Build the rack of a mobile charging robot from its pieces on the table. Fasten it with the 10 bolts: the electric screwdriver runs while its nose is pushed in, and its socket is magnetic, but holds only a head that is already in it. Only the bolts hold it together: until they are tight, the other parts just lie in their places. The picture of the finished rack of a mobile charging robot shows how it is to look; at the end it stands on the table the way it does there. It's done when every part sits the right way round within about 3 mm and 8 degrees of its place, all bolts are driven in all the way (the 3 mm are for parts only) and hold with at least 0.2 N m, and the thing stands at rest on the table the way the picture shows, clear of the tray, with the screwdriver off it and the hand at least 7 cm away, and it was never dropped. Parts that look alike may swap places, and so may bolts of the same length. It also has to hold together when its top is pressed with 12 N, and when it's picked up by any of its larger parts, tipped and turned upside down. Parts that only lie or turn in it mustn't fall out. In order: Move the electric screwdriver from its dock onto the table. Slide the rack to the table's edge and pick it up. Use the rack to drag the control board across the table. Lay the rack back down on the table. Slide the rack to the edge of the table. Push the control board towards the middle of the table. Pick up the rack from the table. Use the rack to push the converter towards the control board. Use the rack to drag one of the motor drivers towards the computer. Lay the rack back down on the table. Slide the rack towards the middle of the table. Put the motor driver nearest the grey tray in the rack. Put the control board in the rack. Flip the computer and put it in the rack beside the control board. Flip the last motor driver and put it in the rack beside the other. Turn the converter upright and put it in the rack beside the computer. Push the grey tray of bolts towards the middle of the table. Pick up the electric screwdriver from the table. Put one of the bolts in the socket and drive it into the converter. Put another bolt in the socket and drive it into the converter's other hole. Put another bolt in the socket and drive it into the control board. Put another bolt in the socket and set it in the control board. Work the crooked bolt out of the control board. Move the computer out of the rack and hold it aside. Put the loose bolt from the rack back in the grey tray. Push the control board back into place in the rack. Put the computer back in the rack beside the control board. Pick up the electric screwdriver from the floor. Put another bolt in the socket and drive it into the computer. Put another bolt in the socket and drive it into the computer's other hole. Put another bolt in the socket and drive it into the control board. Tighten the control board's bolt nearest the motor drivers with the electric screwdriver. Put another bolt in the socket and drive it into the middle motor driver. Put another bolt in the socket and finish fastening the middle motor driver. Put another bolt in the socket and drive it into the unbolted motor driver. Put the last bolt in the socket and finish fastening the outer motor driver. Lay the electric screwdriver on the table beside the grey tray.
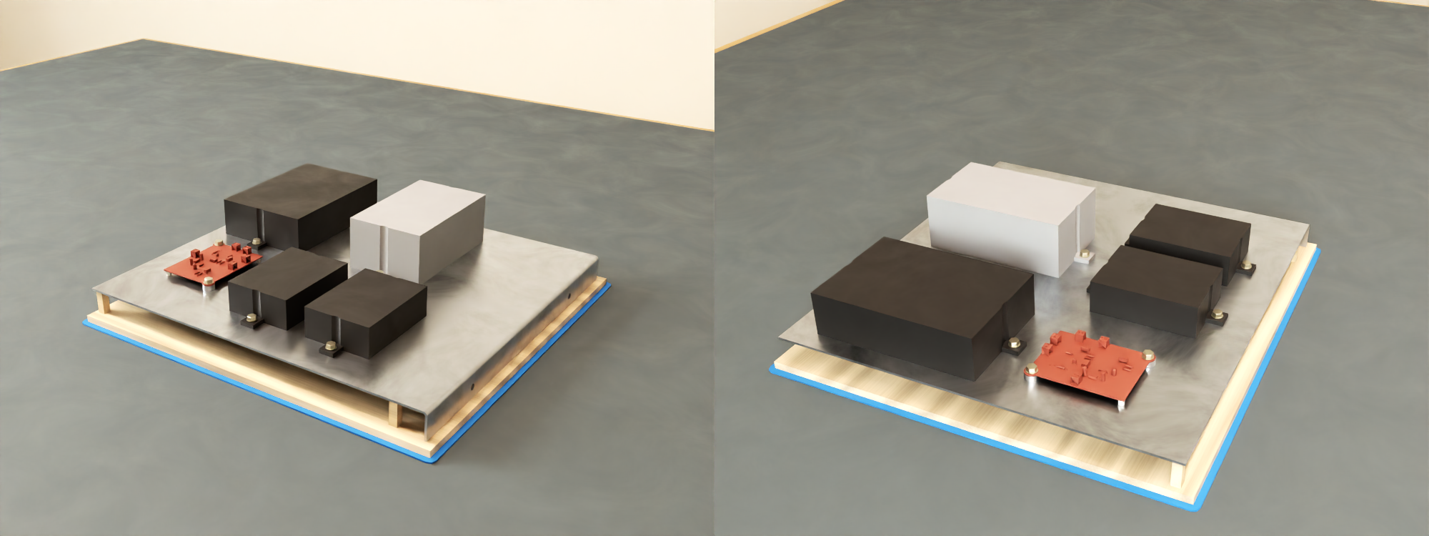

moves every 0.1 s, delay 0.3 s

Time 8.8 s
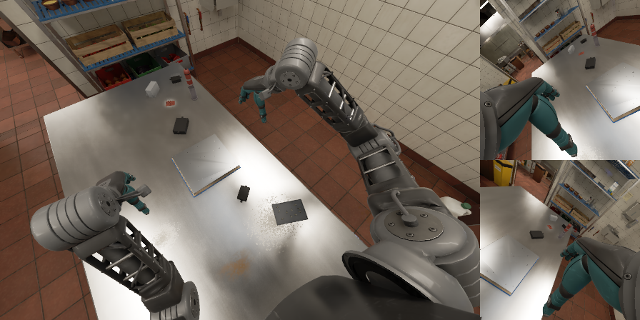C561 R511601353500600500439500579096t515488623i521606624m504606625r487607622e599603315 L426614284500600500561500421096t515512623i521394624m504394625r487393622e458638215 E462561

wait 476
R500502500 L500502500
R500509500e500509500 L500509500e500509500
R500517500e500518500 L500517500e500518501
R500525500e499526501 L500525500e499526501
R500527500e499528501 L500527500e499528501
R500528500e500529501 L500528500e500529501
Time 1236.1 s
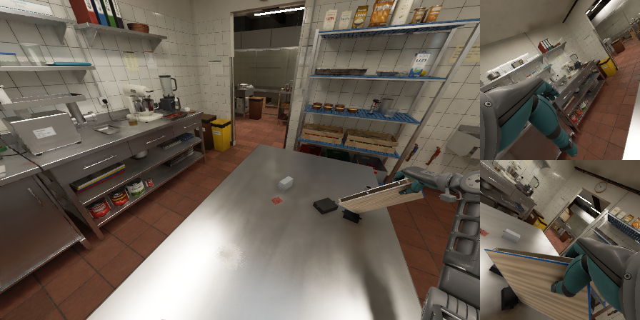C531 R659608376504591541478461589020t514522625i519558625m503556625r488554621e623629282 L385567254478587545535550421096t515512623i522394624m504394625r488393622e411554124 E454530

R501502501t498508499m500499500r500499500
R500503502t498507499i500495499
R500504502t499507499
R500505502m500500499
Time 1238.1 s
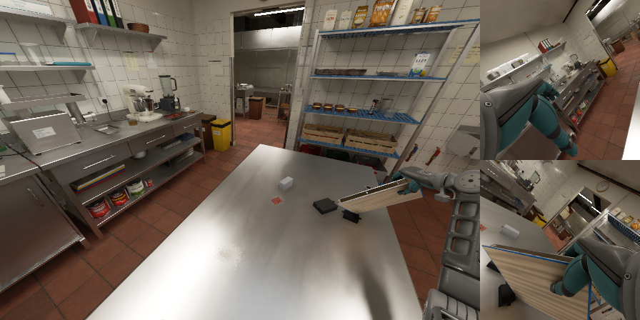C531 R659609377508591540477463590021t515522625i521559626m504558625r488555621e623630281 L385567254478587545535550421096t515512623i522394624m504394625r488393622e411554124 E454530

hold
hold
Rm501489495
Rt503545480
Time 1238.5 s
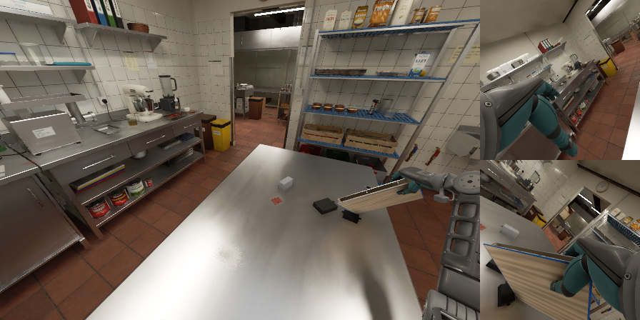C531 R659609377509591541477462590018t516524624i520558625m504556625r488553621e623630280 L385567254478587545535550421096t515512623i522394624m504394625r488393622e411554124 E454530

hold
Rr501493497
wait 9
Ri499472485
hold
Rm500490495
hold
hold
hold
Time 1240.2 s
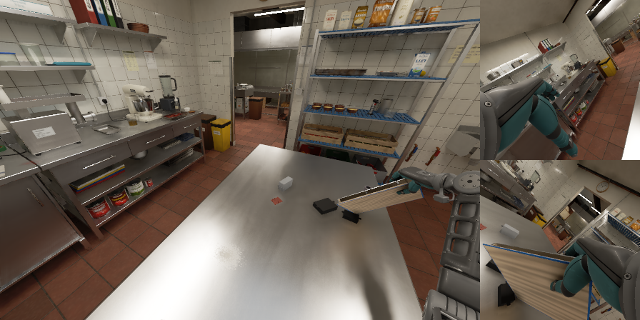C531 R659609377509591540477462590018t516524624i521558625m505556625r488553621e623630280 L385567254478587545536550421096t515512623i522394624m504394625r488393622e411554124 E454530

hold
hold
hold
Rt502545480
hold
Rm500490496r501492496
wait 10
Rm501491496
hold
hold
hold
hold
R498510502 B499499500
R497510502 B498499500
R497510503 B497499500
R496511503t502545480i498471485 B496499500
R495510504 B496499500
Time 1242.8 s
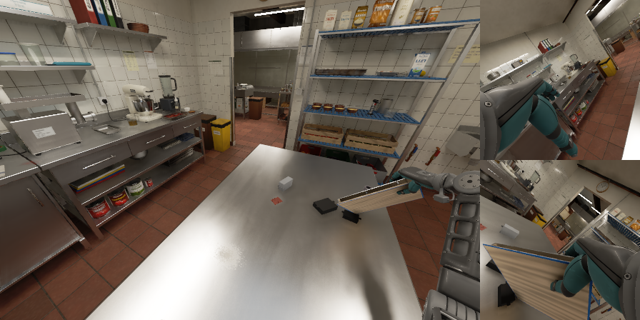C531 R659609377509591540477462590018t516524624i521558625m503556625r488553620e623630281 L385567254478587545535550421096t515512623i522394624m504394625r488393622e411554124 E454530

R495510504 B495499500
R495510504 B495498500
R494510504 B494498500
R493510506 B493498500
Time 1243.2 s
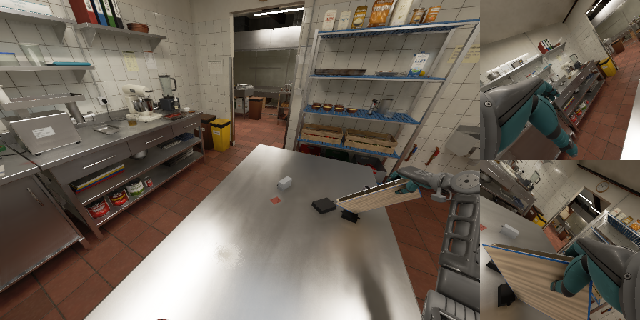C531 R657606376508591541476462589018t515524624i521558625m503556625r488553621e623627278 L386564249478587545536550421096t515512623i522394624m504394625r488393622e414551119 E454530

R492511506 B492498500
R492510505t505546478i498474487m501488493r500496499 B491497500
R491510506 B491497500
R490510507 B490497500
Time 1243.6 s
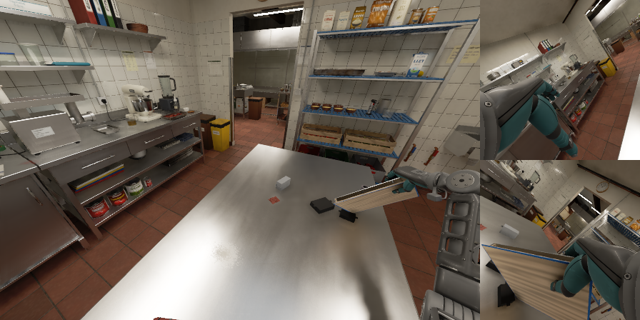C531 R656606377509591540478462590018t515524624i521558625m503556625r488554621e622628279 L385564255479587545535550421096t515512623i522394624m504394625r488393622e410551124 E454530

R489510507m502489494r501495498 B490497500
R489510507 B489497500
R489510508 B488496500
R488510508 B488496500
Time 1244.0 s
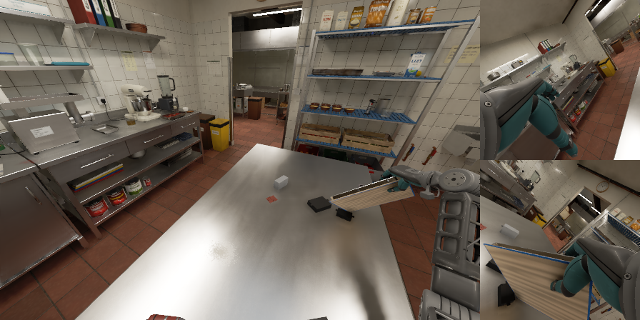C531 R657607377509591540478462590018t516524624i521558625m502556624r487554621e626630278 L389565254479587545534550421096t515512623i522394624m504394625r488393622e413552124 E454530

R488510508 B487496500
R486510508 B487496500
R486510508 B486496500
R486510509 B486496500
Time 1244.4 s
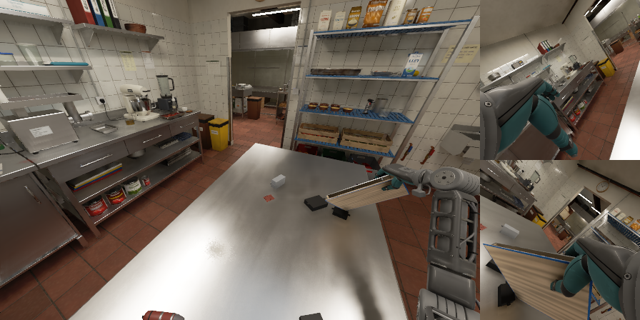C530 R649606380509591540477462590018t516524624i521559625m503556625r488554621e622629279 L386564252478587545535550421096t515512623i522394624m504394625r488393622e412551122 E454530

R485510509 B485495500
R485510510 B485495500
R485510510 B484496500
R484510509 B484496500
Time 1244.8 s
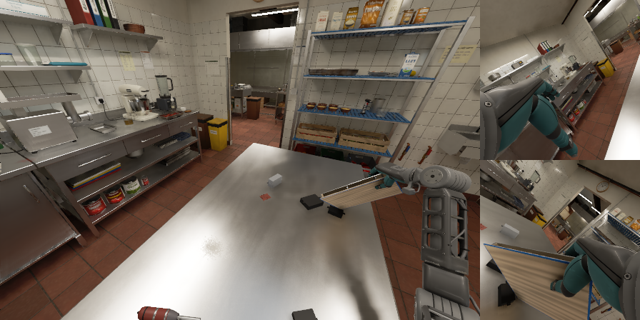C530 R643606388509591540476462590018t516524624i521559625m503556625r488554621e622630285 L387564254478587545536550421096t515512623i522394624m504394625r488393622e414551124 E454530

R484510509 B484495500
R484510510 B484494500
R484510511e500500502 B483495500
R483510511 B483495500
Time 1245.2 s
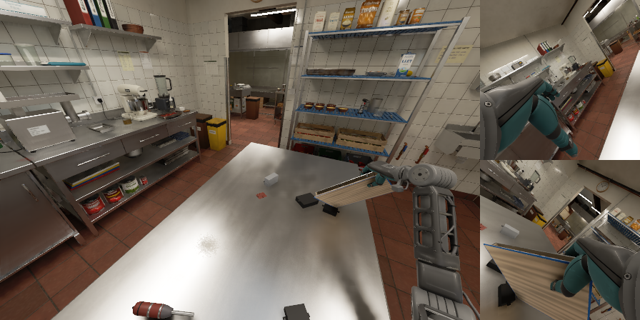C530 R638607391509591540477462590018t516524624i521559625m503556625r488554621e621630286 L387565257478587545535550421096t515512623i522394624m504394625r488393622e412552127 E454530

R483511509 B483495500
R483510511 B483495500
R483510511 B482495500
R483510510 B482494500
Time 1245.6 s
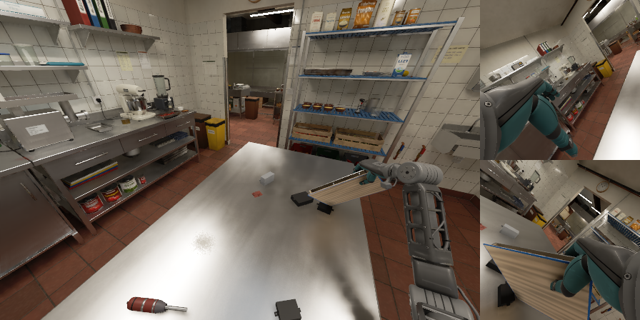C529 R632599390510591540479463590018t516524624i521559625m503556624r488554621e620621283 L385557257479587545534550420096t515512623i522394624m504394625r488393622e409544127 E454530

R483510510 B482494500
R483510511 B482495500
R482510511 B482495500
R482510509 B483494500
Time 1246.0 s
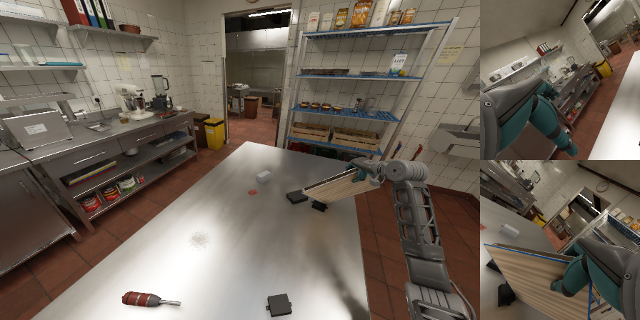C530 R625605398509591540477462590018t516524624i521559625m503556624r488554621e620627289 L387562256478587545536550421096t515512623i522394624m504394625r488393622e414550126 E454530

R484510510 B483494500
R484510511 B482495500
R483510510 B482495500
R483510509 B483495500
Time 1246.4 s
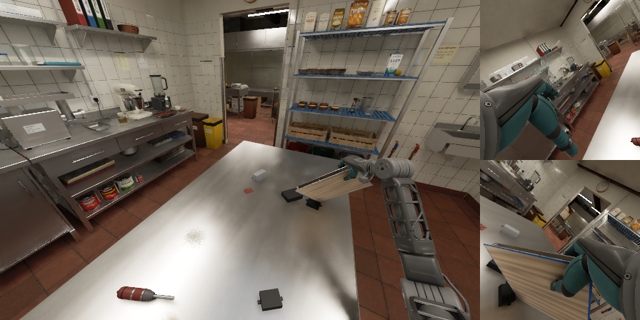C530 R620604398509591540478462590018t516524624i521559625m503556624r488554621e620626288 L387562256479587545534550421096t515512623i522394624m504394625r488393622e411549126 E454530

R484510511 B483495500
R484509511 B483495500
R484510509 B483495500
R484510509 B484495500
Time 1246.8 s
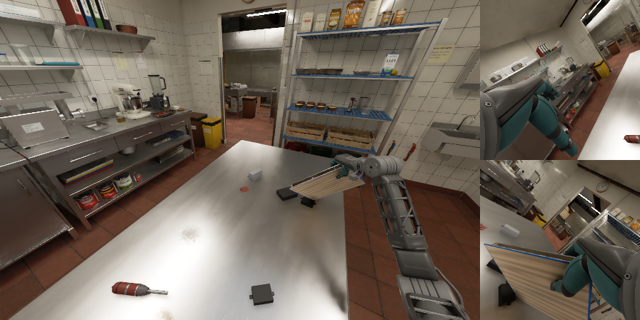C530 R608601401509591540478462590018t516524624i521559625m503556624r488554621e614621290 L383558254479587545535550421096t515512623i522394624m504394625r488393622e408546124 E454530

R485510510e500496505 B484495500
R485509510 B485495500
R486510509 B485495500
R486510509 B485496500
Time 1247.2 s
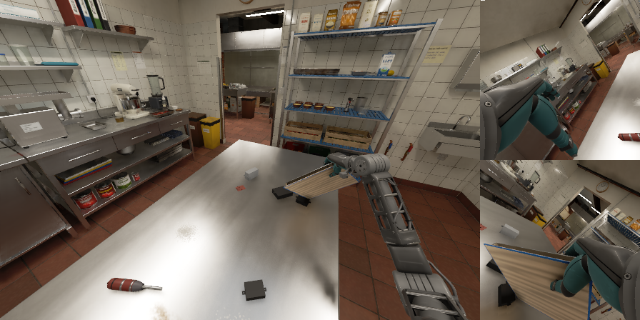C530 R605605406509591540478462590018t516524624i521559625m503556624r488554621e618624294 L387563256478587545535550421096t515512623i522394624m504394625r488393622e412550126 E454530

R486510509 B485496500
R486510508 B486496500
R488510508 B487496500
R488510508 B488496499
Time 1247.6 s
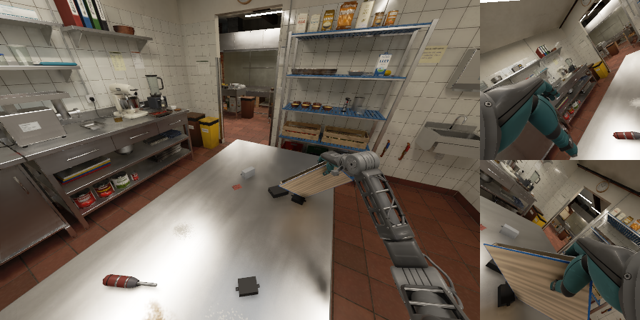C530 R599604408509591540477462590018t516524624i521559625m503556624r488554621e617621295 L387562254478587545535550421096t515512623i522394624m504394625r488393622e412550124 E454530

R488510507 B488496499
R489510507 B488497500
R490510507 B489497501
R490510506 B490496500
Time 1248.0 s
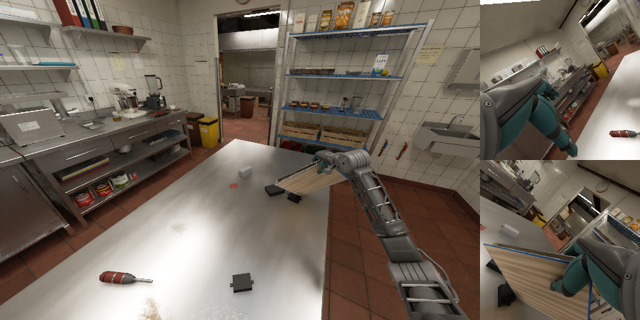C530 R594604413509591541478462590018t516524624i521559625m503556624r488554621e616619300 L386562256478587545535550421096t515512623i522394624m504394625r488393622e411549126 E454530

R491509507 B490497500
R492509507 B490498500
R492510504 B491497500
R492510505 B493497500
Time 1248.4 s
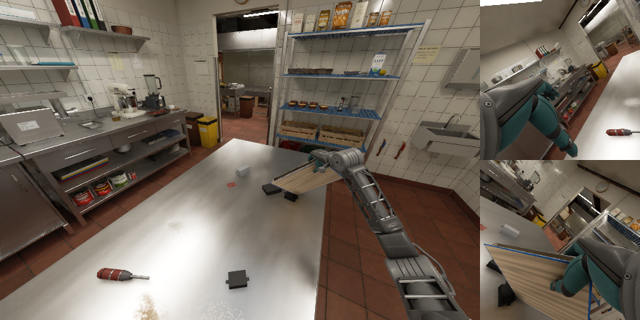C530 R589605415509591541478462590018t516524624i521559625m503556624r488554621e615618302 L385563257478587545535550421096t515512623i522394624m504394625r488393622e411550127 E454530

R494509506 B493498500
R494510505 B494498500
R495510503 B494498500
R496509504 B495499500
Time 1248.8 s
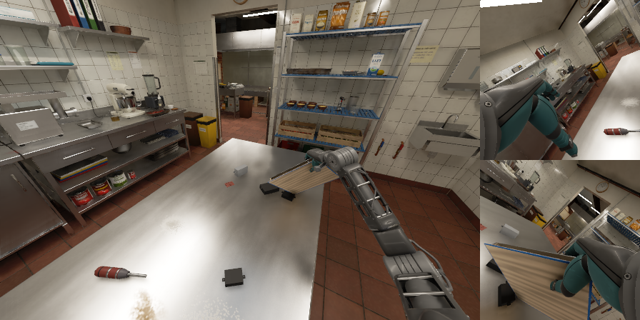C530 R584603419509591541477462590018t516524624i521559625m503556624r488554621e613616305 L384561258478587545535550421096t515512623i522394624m504394625r488393622e410549128 E454530

R496509504 B496499500
R496510503 B497499500
B497499500
R498510502
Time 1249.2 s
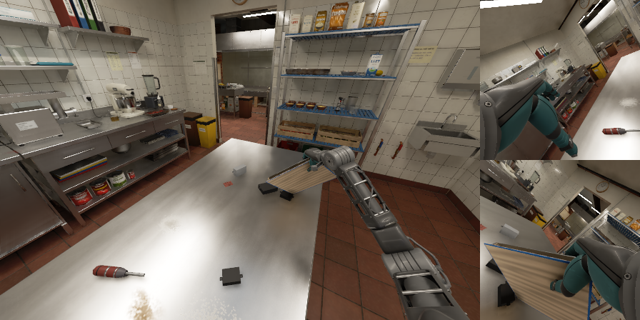C530 R585606416509591540479462590018t516524624i521559625m503556624r488554621e614617302 L385563257479587545534550420096t515512623i522394624m504394625r488393622e409551126 E454530

hold
hold
hold
hold
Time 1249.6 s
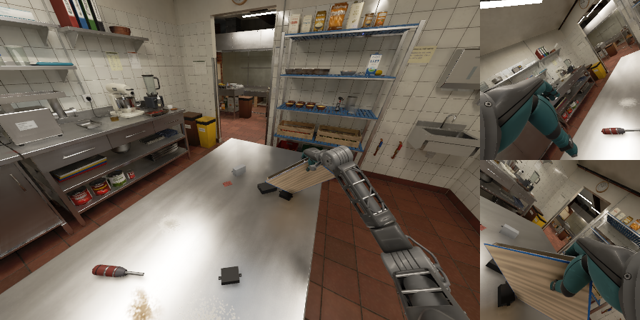C530 R584606416509591540479462590018t516524624i521559625m503556624r488554621e614616303 L385563257479587545534550420096t515512623i522394624m504394625r488393622e408551126 E454530

hold
hold
hold
Rt503545478
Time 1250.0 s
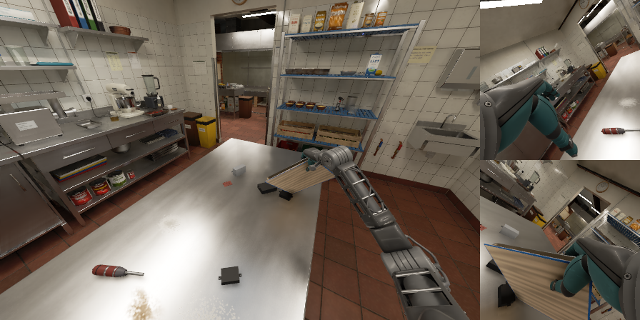C530 R583606416509591540479462590018t516524624i521559625m503556624r488554621e613616303 L385563257479587545534550420096t515512623i522394624m504394625r488393622e408551126 E454530

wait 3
R500497499502500499500
hold
R499498500501500499500
hold
hold
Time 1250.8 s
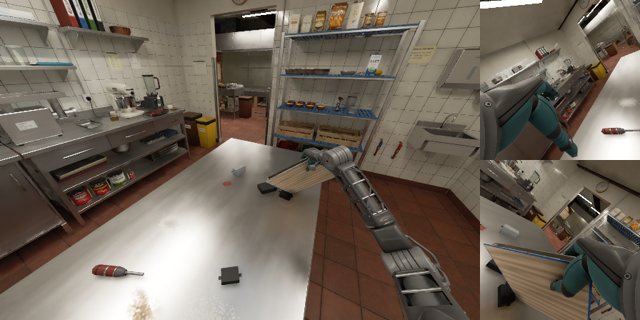C530 R583606416510591541479462590018t516524624i521559625m503556624r488554621e613616302 L385563257479587545534550420096t515512623i522394624m504394625r488393622e408551126 E454530

hold
hold
hold
hold
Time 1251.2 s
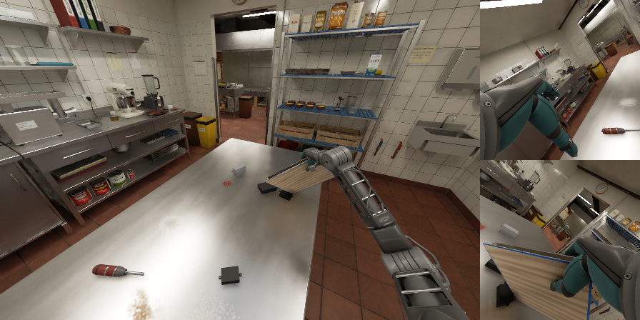C531 R584606418510590542478461590018t516524624i521559625m503556625r488554621e615617304 L386564257479587545534550421096t515512623i522394624m504394625r488393622e411551127 E454530

Rt503545479
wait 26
Rt502545479
hold
hold
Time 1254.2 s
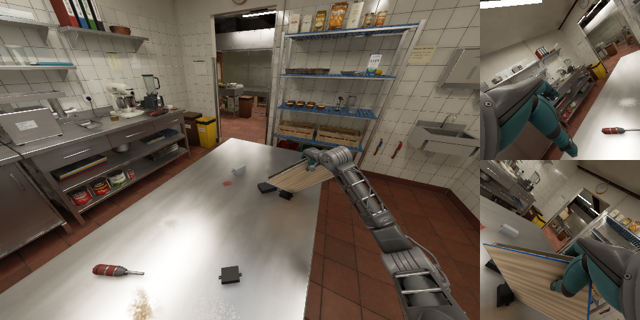C531 R584606418510590542478461590018t516524624i521559625m503556625r488554621e615617304 L386564257479587545534550421096t515512623i522394624m504394625r488393622e411551127 E454530

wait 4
R501497501
R501494502503500500500
R501488502506500500500
R501480501508500501500r501494497
R503473501508500501500m502488494
R502470498507499502500
R500471492506499502500
